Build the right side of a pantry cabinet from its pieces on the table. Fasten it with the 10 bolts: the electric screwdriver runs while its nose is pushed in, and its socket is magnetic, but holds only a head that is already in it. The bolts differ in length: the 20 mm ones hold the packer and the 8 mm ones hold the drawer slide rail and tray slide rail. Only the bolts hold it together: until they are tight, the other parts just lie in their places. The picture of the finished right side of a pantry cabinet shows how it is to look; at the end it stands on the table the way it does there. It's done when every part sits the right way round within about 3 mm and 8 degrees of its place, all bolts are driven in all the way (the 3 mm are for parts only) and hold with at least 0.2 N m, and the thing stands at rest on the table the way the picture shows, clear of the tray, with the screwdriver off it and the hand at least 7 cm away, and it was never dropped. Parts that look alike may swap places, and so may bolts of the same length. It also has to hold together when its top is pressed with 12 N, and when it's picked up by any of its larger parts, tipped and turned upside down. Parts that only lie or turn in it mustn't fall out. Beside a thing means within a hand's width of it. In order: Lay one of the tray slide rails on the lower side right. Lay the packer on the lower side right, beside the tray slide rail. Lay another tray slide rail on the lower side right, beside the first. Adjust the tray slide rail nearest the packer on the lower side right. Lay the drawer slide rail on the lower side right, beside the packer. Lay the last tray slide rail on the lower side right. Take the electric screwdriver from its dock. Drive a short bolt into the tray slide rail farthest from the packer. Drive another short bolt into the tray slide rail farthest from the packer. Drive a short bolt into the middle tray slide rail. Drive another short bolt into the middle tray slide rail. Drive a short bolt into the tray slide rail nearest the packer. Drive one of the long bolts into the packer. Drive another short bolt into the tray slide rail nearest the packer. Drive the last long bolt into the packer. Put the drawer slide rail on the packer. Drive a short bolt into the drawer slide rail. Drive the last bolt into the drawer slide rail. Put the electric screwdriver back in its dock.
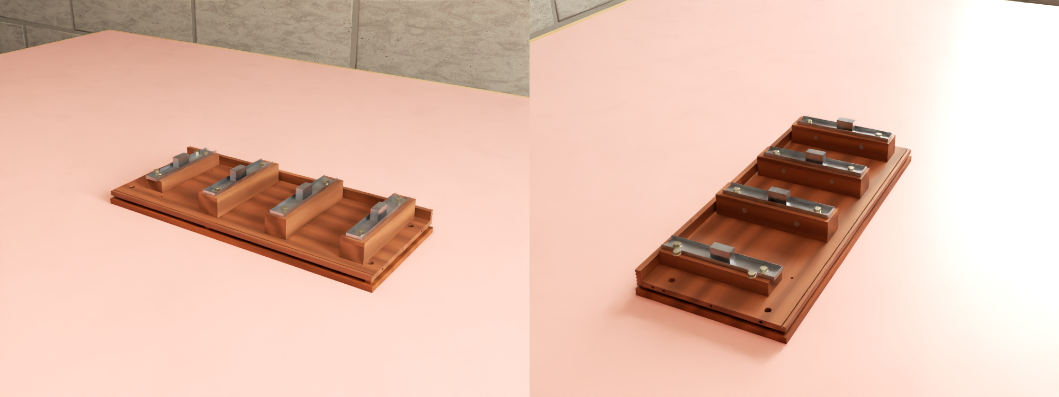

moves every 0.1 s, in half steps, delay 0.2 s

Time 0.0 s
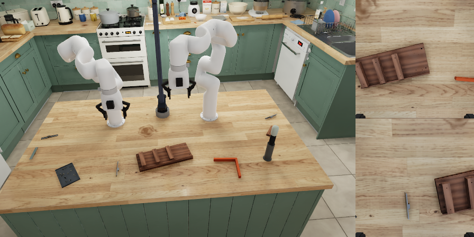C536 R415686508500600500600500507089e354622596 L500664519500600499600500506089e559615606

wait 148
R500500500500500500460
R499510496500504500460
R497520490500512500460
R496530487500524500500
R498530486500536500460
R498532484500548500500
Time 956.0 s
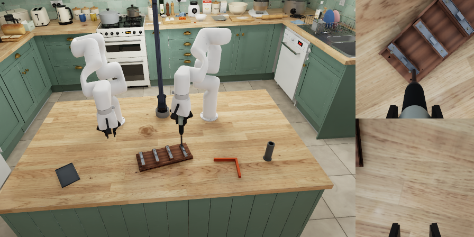C536 R402718512500600499405499470030e372618608 L500704518497600497410498543034e551616612

L502510502
hold
hold
hold
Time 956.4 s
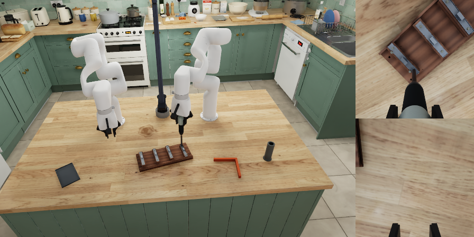C536 R402718512500600499405499470030e372618608 L500704518497600497410499543034e551616612

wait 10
L504506500502494500500
L508502499504488502500
L519502494505490509500
L529504492508496515500
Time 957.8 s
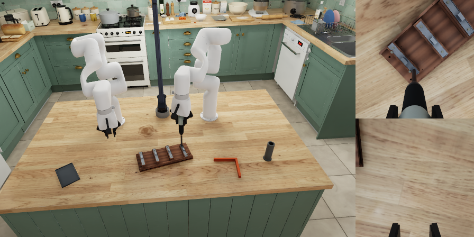C536 R402718512500600499405499470030e372618608 L501703518496600497408497539034e551616612

L540508485511500522500
L545512481513500524500
L545514479513500526500
L545516481513500524500
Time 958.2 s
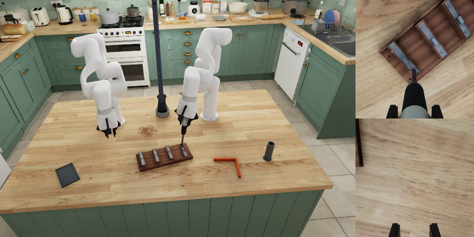C536 R402718512500600499405499470030e372618608 L508704515481598504409480537034e552615611

L540518483513498524500
L536518484512500520500
L528512487508500515500
L519504492505500511500
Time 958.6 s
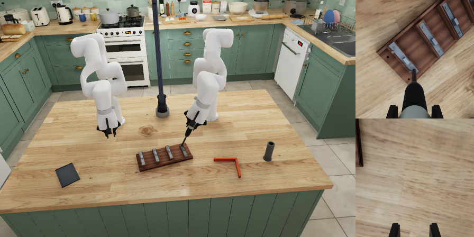C536 R402718512500600499405499470030e372618608 L516706511464593512414462534034e553615606

L512488498503500504500
L506464499
L508436497502498496500
L519418494502494496500
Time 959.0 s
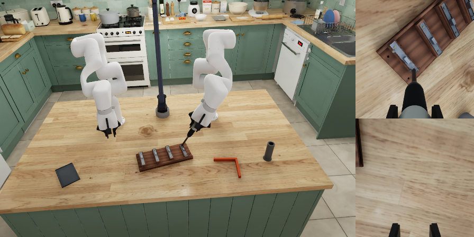C536 R402718512500600499405499470030e372618608 L519705510459590515417456533034e553615602

L535416492503488492500
L554422491503482490500
L574436489506478487500
L590448489506474485500
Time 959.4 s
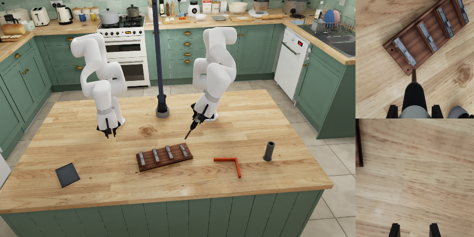C536 R402718512500600500405499470030e372618608 L526689509462592514412460526034e553615606

L602462489506472483500
L608472487504470484500
L610480488504470484500
L610482488502470484500
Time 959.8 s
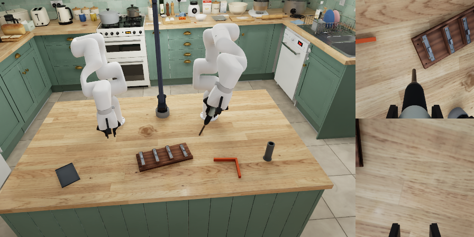C536 R402718512500600499405499470030e372618608 L545680507471595510405470507034e554615606

L604480487500472482500
L611480486500470482500
L609482485500470484500
L609484485500470486500
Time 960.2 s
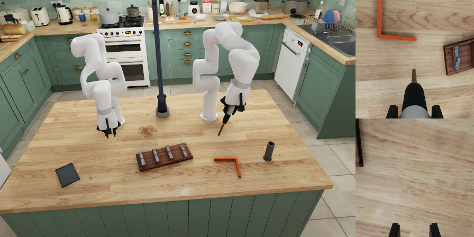C536 R402718512500600499405499470030e372618608 L565677504479598506403480488034e554615605

L609482485498470486500
L611482484498470486500
L611482484498470486500
L607484485498472486500
